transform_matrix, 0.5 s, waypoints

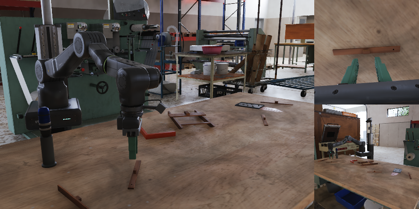R 787 249 73, -1 -1 -100, 94 -33 -1, 34. Base. Camera 1611 68 420, -93 29 -23, 30 95 -1
matrix: 0.333 0.943 -0.009 0.787 0.943 -0.333 -0.008 0.249 -0.011 -0.006 -1.000 0.073; gripper: 0.034
base: 0.000 0.000 0.000

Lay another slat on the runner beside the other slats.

matrix: 0.361 0.933 -0.005 0.787 0.933 -0.361 -0.003 0.253 -0.005 -0.004 -1.000 0.019
